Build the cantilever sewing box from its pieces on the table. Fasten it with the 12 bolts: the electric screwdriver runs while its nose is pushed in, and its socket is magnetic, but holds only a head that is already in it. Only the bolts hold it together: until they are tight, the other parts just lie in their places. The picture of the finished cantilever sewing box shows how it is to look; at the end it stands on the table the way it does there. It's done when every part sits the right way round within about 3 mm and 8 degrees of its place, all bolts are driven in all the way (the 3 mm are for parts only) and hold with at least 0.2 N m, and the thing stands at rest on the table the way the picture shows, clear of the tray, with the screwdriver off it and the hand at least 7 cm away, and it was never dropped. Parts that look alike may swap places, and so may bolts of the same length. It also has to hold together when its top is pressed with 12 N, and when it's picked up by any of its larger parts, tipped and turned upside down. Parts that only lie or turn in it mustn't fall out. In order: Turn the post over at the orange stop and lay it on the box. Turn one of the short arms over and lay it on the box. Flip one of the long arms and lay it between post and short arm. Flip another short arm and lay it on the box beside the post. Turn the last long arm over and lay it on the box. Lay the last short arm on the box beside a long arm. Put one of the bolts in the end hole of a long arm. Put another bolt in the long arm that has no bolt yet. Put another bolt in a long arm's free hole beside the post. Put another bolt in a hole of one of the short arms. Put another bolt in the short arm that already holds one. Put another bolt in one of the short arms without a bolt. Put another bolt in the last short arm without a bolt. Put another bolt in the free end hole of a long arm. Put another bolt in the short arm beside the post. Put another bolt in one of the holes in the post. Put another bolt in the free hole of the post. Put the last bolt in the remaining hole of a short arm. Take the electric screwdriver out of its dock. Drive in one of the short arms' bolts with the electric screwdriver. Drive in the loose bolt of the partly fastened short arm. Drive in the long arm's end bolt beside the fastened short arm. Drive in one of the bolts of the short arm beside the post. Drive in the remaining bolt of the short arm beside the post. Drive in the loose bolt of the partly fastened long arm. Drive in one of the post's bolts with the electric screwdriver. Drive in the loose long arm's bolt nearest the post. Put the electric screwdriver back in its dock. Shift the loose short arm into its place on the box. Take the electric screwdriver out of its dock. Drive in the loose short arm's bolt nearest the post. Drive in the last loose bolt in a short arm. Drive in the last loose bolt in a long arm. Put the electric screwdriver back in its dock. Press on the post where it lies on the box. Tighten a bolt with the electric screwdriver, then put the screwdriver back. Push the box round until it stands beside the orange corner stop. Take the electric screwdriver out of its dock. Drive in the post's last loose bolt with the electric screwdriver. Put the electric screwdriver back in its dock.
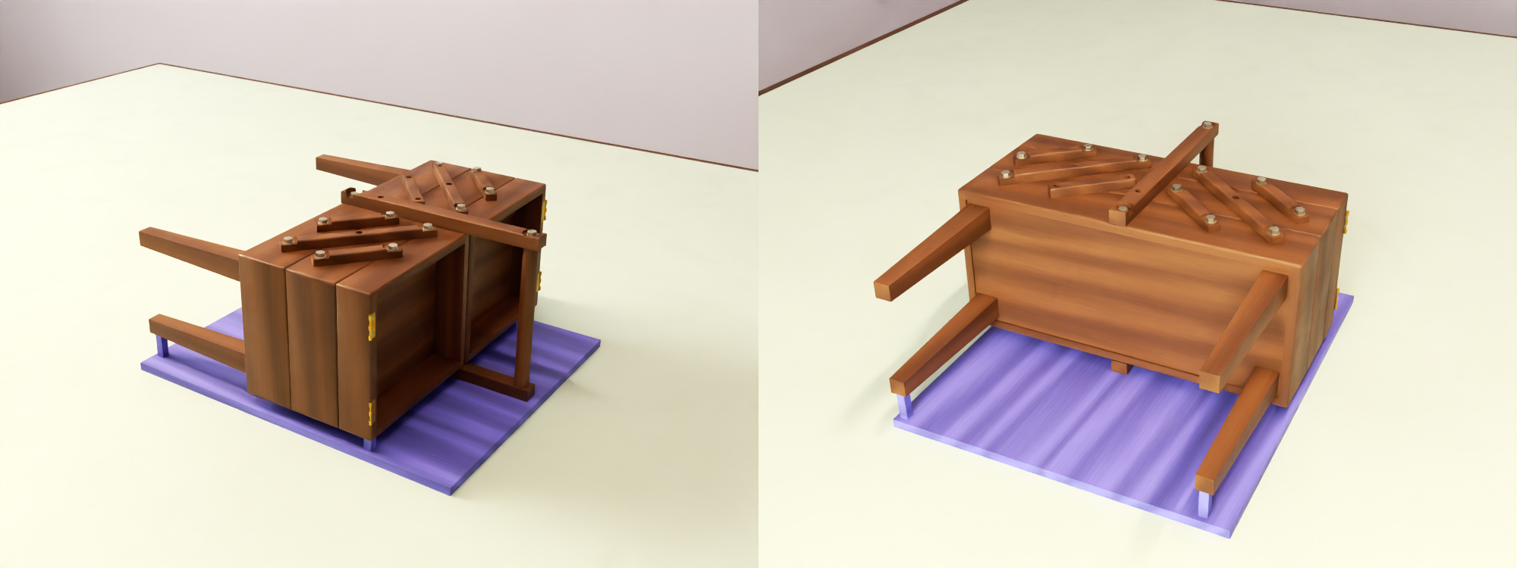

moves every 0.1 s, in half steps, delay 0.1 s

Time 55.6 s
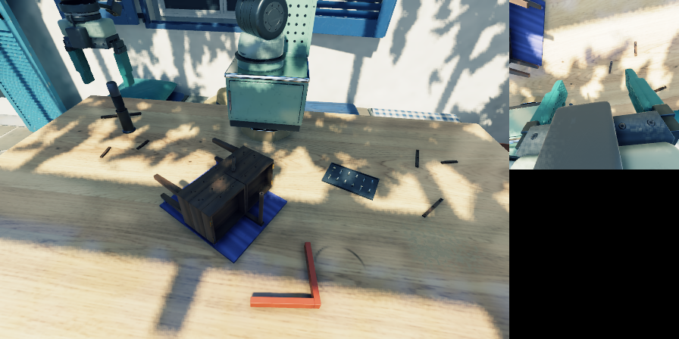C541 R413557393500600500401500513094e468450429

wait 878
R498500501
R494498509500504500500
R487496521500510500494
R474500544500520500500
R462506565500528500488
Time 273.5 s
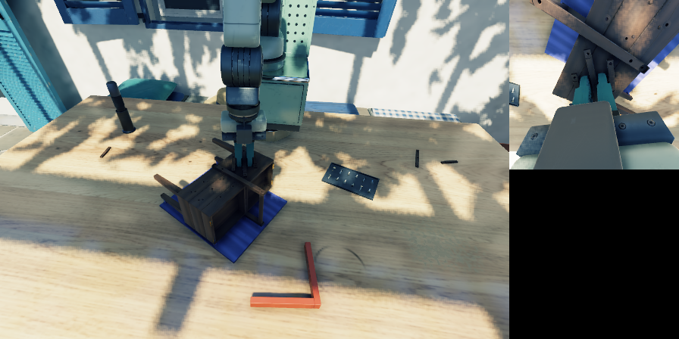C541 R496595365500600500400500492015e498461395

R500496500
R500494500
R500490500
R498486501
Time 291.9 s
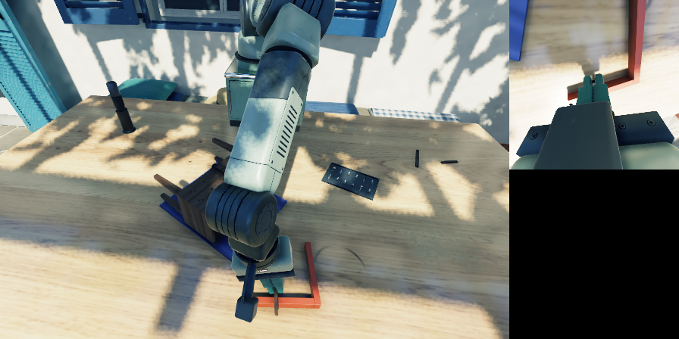C541 R513619300531595500595469499006e514517364

R500498500499500448500
R500500500498500451500
R499500498499500455500
R498500501500500461500
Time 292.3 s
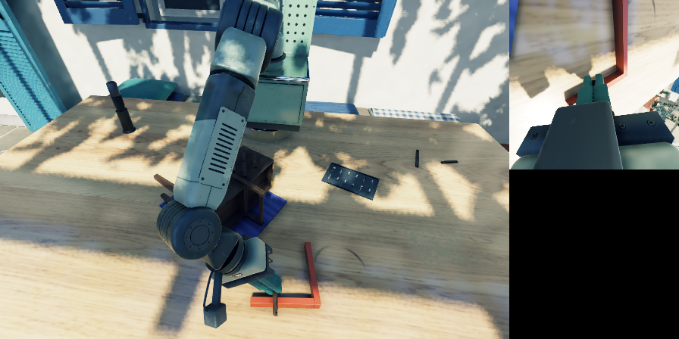C541 R513619300562579499579438500006e497525364

R498500501500500471500
R500500500498500479500
R499500498499500488516
hold
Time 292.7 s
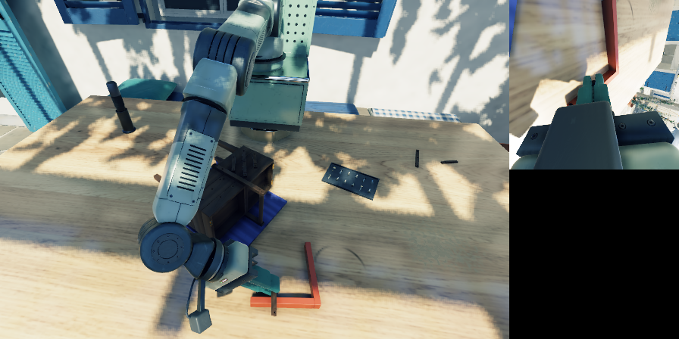C541 R513619300577563499563423500006e487537365

R500500500
hold
hold
hold
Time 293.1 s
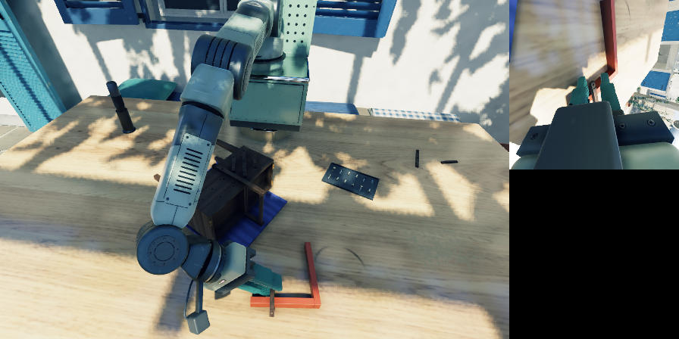C541 R512619300579562499562421500022e487538366

R500500500499500503500
R500500500500500510500
R498500501500500522504
R497500502502500535500
R496500501501500545500
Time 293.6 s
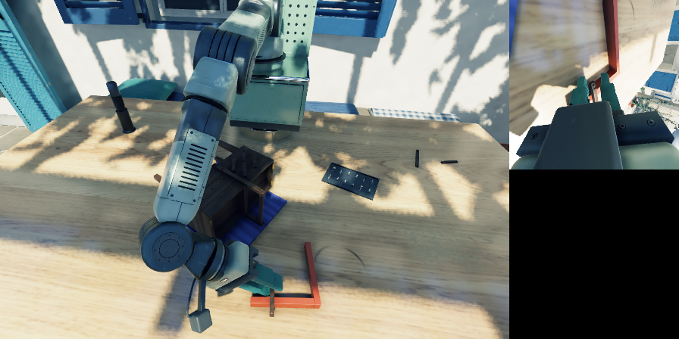C541 R512619300574567499567426500022e489533365

R496498501501500552500e588430494
R498496501501500555500
R498494501501500555500
R497494499501500555500
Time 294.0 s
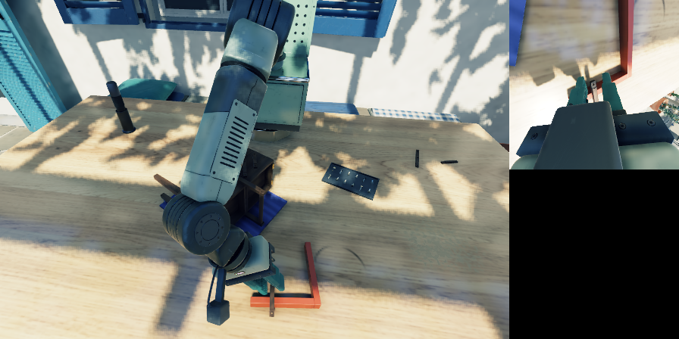C541 R512619300547588499588453499026e505520364

R497494495501500552500
R499494488500500546504
R500494478500500536500
R500496476502500525506
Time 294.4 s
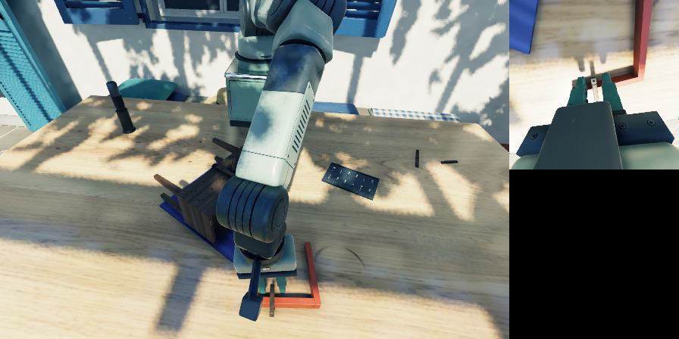C541 R511617299513599499599487499026e523516366

R500498478501500516500
R498498487
R500498493
hold
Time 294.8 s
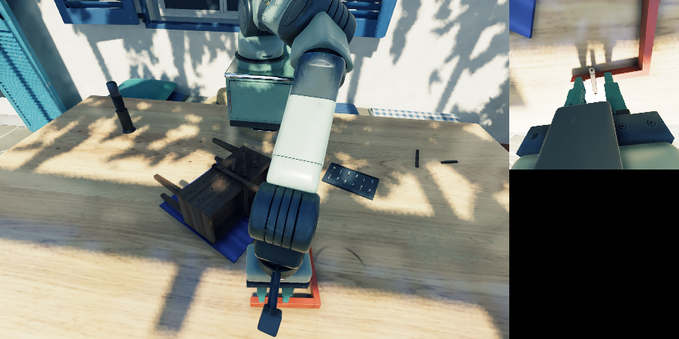C541 R511616295500600500600500499032e527521366

hold
hold
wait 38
R500500500500500500497
R500502500500500500507
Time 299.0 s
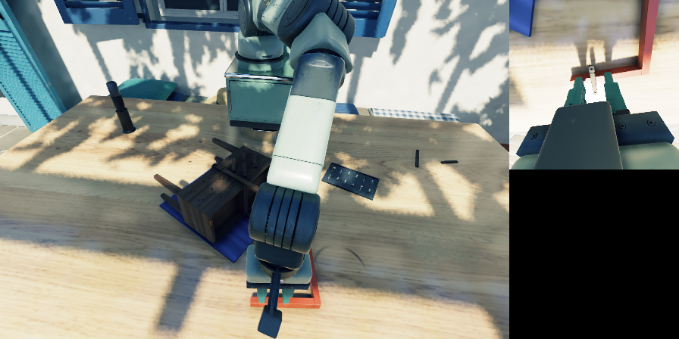C541 R511616295500600500600500499032e527521366

R500504500500502500490
R497508499500504500494
R497510499500506500490
R497510499
